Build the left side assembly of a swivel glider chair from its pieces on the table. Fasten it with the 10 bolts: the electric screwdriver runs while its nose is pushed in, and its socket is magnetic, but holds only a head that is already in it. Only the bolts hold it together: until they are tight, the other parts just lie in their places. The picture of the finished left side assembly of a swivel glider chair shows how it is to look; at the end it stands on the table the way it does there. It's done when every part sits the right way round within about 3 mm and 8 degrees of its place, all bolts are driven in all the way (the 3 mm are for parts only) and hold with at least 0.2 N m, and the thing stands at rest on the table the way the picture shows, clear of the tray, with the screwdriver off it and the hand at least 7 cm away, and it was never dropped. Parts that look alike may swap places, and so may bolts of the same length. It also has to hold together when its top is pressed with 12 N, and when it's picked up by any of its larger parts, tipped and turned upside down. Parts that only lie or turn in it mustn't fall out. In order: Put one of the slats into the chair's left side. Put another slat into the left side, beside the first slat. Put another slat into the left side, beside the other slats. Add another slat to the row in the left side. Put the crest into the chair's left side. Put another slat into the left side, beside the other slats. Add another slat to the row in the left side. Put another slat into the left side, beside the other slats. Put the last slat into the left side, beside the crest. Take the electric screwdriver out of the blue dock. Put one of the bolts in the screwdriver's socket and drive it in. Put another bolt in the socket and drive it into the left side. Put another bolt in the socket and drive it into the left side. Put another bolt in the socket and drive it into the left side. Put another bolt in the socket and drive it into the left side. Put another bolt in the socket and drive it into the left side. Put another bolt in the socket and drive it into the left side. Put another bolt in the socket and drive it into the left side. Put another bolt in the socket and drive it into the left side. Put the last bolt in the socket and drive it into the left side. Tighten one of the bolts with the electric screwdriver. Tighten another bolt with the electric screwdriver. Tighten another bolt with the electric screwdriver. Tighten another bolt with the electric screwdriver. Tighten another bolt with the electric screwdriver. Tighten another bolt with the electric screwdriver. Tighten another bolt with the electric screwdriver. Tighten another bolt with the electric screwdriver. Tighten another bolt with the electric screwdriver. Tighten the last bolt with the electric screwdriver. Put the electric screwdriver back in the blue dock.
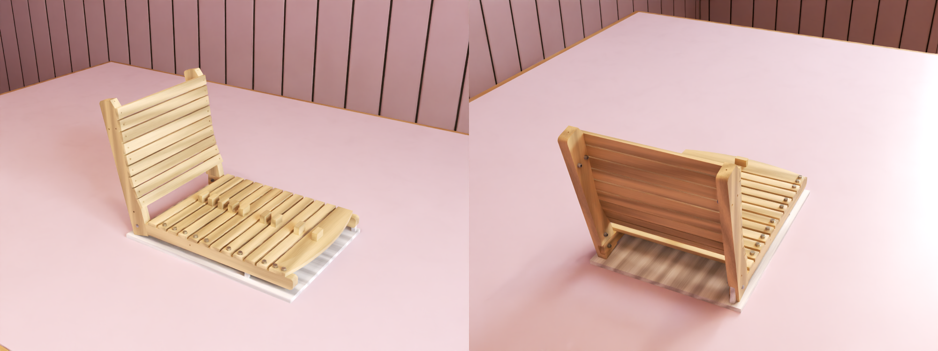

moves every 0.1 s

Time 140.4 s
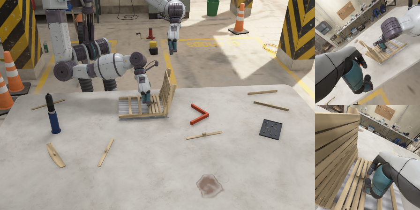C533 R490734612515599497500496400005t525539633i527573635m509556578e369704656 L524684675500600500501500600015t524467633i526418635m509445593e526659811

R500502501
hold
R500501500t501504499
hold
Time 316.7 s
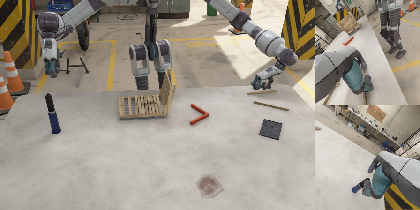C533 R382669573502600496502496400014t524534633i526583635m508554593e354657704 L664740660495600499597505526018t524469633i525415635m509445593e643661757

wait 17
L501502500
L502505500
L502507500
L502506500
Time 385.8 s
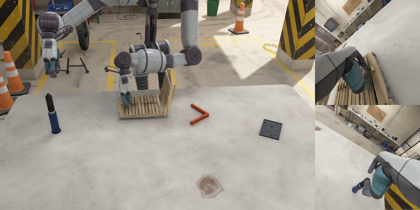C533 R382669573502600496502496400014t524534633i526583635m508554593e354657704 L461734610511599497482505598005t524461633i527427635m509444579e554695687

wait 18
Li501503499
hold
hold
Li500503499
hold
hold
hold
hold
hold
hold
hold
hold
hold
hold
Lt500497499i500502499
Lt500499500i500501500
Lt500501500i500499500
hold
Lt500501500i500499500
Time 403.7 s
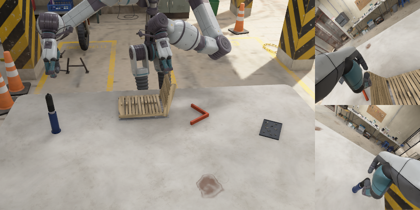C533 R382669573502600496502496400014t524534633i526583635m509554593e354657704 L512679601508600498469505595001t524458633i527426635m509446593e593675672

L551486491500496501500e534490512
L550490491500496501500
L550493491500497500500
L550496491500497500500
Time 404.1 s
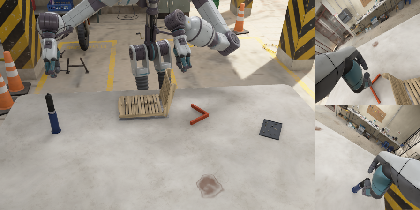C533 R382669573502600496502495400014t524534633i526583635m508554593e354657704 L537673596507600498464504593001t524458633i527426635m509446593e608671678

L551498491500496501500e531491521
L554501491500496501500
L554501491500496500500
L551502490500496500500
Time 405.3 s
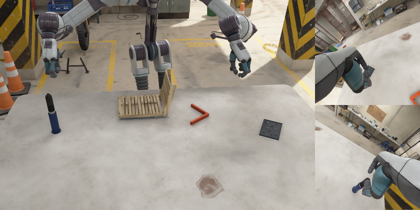C533 R382669573502600496502495400014t524534633i526583635m509554593e354657704 L605675583504600499448502586002t524458633i527426635m509446593e638659704

L552510491500497501500e506499514
L551515491500497500500
L548522491499496500500
L546526492499496500500
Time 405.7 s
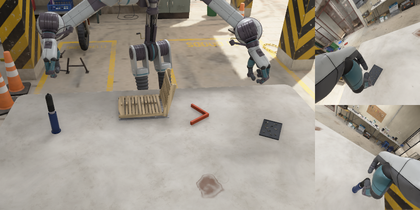C533 R382669573502600496502496400014t524534633i526583635m508554593e354657704 L626682579502600500444501583002t524458633i527426635m509446593e640659709

L544529493499497500500
L542531493499497500500
L539534493499497500500
L536536494499497500500
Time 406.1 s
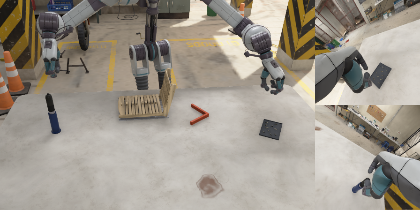C533 R382669573502600496502496400014t524534633i526583635m509554593e354657704 L645696576501600500441501580002t524458633i527426635m509446593e640660711

L534538495499497500500e498504503
L534540495499498500500
L533541494499498500500
L527542494499498500500
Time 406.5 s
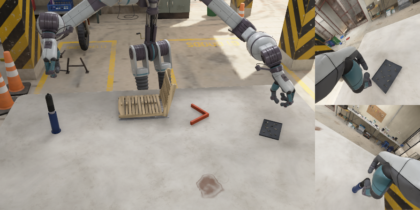C533 R382668573501600496502496400014t524534633i526583635m508554593e354657704 L659713574500600500438500578002t524458633i527426635m509446593e639661711

L520539495499498500500
L513534497
L507528498499499499500
L503524498
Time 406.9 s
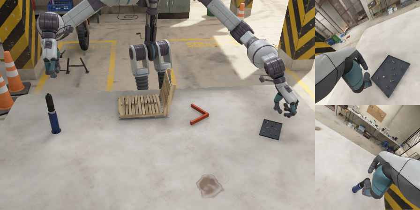C533 R382669573501600496502496400014t524534633i526583635m509554593e354657704 L665727573500600500436500577002t524458633i527426635m509446593e635665708

L500517498
L500509499e500500499
hold
L500500501
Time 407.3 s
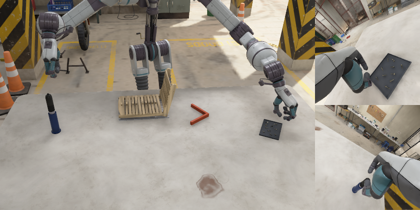C533 R382669573502600496502496400014t524534633i526583635m508554593e354657704 L665731572500600499436501577002t524458633i527426635m509446593e634665708

hold
hold
hold
R499500498499501500500
R499498496497501500500e500500502
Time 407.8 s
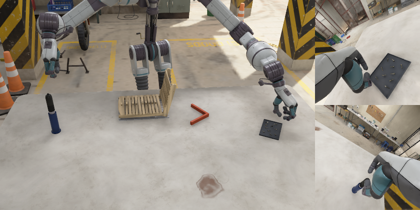C533 R382668572502600495501494400014t524534633i526583635m508554593e354658704 L665730572500600499436501577002t524458633i527426635m509446593e634665708

R499497495495502500500
R498495493493502500500e503504505
R497494491491503501500
R496492489489503501500e506507507
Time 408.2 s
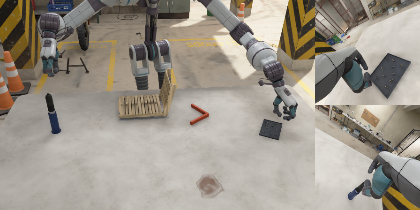C533 R381666569500599483497483401014t524534633i526583635m508554593e355659706 L665731573500600499436501577002t524458633i527426635m509446593e635666708

R496490488487503501500e507509509
R496487488485503501500e509511510
R496486489484504501500e511513512
R496479489481504501500e513514512
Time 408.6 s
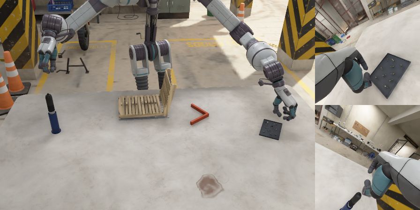C533 R379659562498592462493462408014t524534633i526583635m508554593e358663710 L665729572501600499436501577002t524458633i527426635m509446593e634666708

R496478490480503502500e514515513
R496478492480503502500e516516514
R498471494478502502500e518517514 Le499498499
R500469498477502504500e519518515
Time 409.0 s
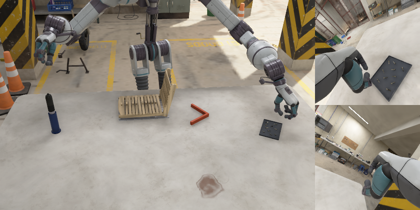C533 R377647558493576436492435424014t524534633i526583635m508554593e364669714 L665729572500600499436501577002t524458633i527426635m509446593e634664707

R499474502477502506500e519517517
R497470504477502508500e518515516
R493478506481502511500e515512514
R491484506484503513500e512508513 Le499499499
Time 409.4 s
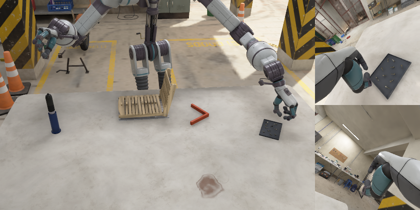C533 R375635559481552417501415447014t524534633i526583635m508554593e371675721 L665731573500600499436501577002t524458633i527426635m509446593e635666708

R490490505487503514500e510505512
R493492505489502516500e508504511
R495500506492501517500e507503512
R500501507493500518500e506502512
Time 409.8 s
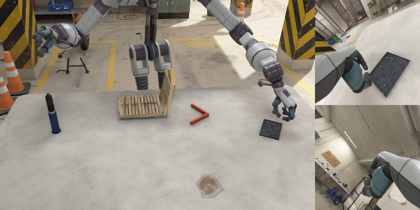C533 R372632561470536412518411458014t524534633i526583635m508554593e374676726 L664732573500600500436500577002t524458633i527426635m509446593e634666708

R504500508493498518500e506502511
R506507507496497519500
R508511507497497519500
R511513507498496519500
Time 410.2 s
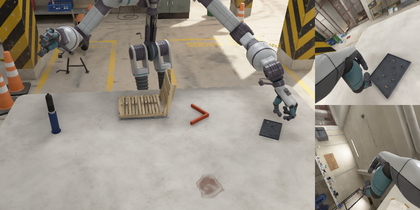C533 R375633565465518408547418466014t524534633i526583635m508554593e377677731 L665730572500600499436501577002t524458633i527426635m509446593e635666708

R512520506501495518500e503497512
R512524506504494518500e502496512
R512528507505494518500 Le499498499
R511534508507494518500e501496512
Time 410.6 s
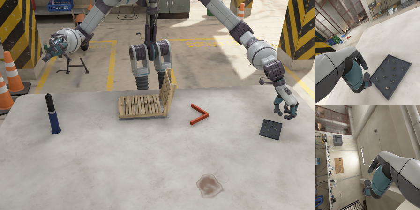C533 R381644568468513406570437467014t524534633i526583635m508554593e380678736 L665730572500600499436501577002t524458633i527426635m509446593e634664707

R509536508508494517500e499495512
R508532508508495516500e501496509 Le501498499
R505535508510496515500e501496509
R502538509511496514500e500495509
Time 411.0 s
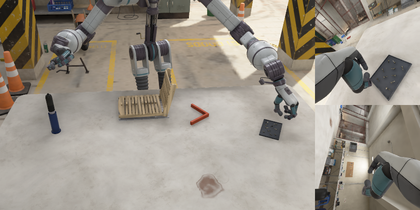C533 R384659571471518406585460466014t524534633i526583635m508554593e382678740 L665729572500600499436501577002t524458633i527426635m509446593e635665708

R500541510511496513500e499494510
R500535510511497512500e500496508
R498534511511498511500e499495508
R496532511511498510500e499495507
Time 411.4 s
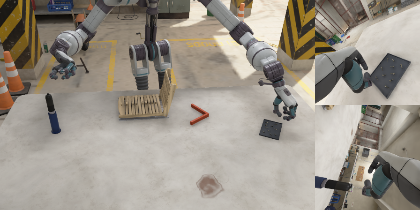C533 R383676576471527408592482465014t524534633i526583635m508554593e384677744 L665731573500600499436500577002t524458633i527426635m509446593e634665708

R495529511510499509500e500496506 Le500500500
R494526510509500508500e500497505
R493528511509500507500e499496506 Le501508502
R496514507506499506500e500499502
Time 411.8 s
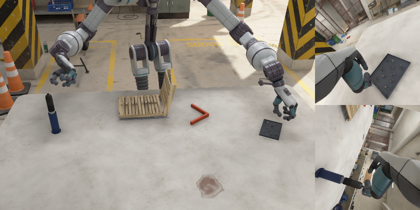C533 R381686580468533411593495465014t524534633i526583635m508554593e384676747 L665730572500600499436501577002t524458633i527426635m509446593e634665708

R496516508506500505500
R496512506505500503500e501499502
R497508504503500502500 Le500498499
R498505502502500502500
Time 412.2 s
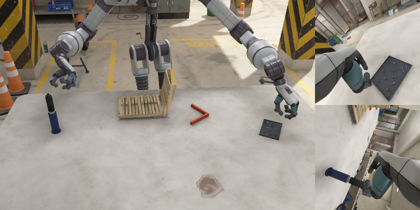C533 R379692583466538414594504465014t524534633i526583635m508554593e385676748 L665729572500600499436501577002t524458633i527426635m509446593e634664707

R499506502
hold
hold
hold
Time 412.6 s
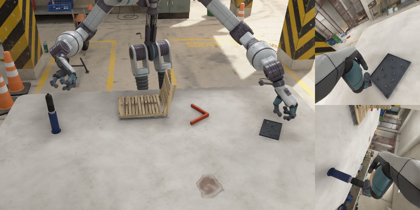C533 R379692583466538414594505465014t524534633i526583635m508554593e384675748 L665731573500600499436501577002t524458633i527426635m509446593e634665708

hold
hold
Rt512506503i501503500m500501504
Rt541525501i503509498m499506515
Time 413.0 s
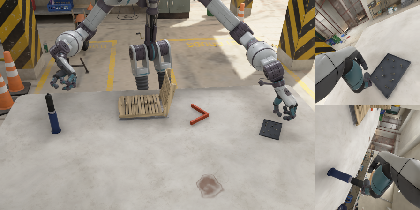C533 R379692583466538414594505465012t533537636i526584635m508555596e384675748 L665730572500600499436501577002t524458633i527426635m509446593e634665708

Rt557546489i504510496m498524531
Rt547562471i505511496m498541535
Rt518561462i504509497m500540525
Rt499539473i503507499m500524511
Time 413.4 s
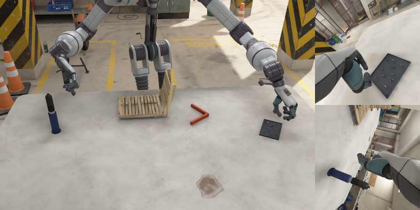C533 R379692583466538414594505465000t590608604i532598630m507598635e384675748 L665730572500600499436501577002t524458633i527426635m509446593e634665708

Rt494518488m500512504
Rt495505498
Rt497501501
Rt498501500
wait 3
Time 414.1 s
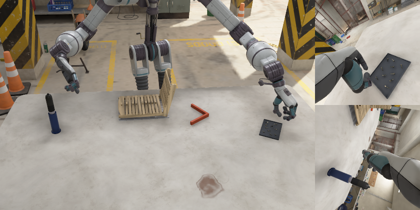C533 R379692583466538414594505465000t583618598i533600630m506605638e384675748 L665730572500600499436501577002t524458633i527426635m509446593e634665708

hold
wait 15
R495505498500498500500
R490510495500495500500
R488512494501490500500
